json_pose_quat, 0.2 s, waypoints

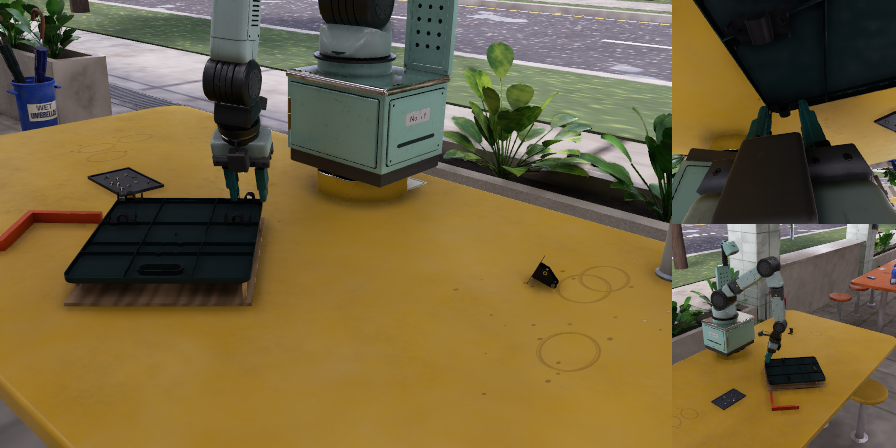R 305 -5 65, -28 -19 -94, 61 -79 -2, 41. Camera 1030 854 479, -69 -61 -39, -67 74 2
{"arm": {"position": [0.305, -0.005, 0.065], "rotation": [0.045, 0.933, 0.317, -0.164], "gripper": 0.041}}

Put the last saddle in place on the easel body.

{"arm": {"position": [0.305, -0.006, 0.065], "rotation": [0.048, 0.933, 0.317, -0.161], "gripper": 0.049}}
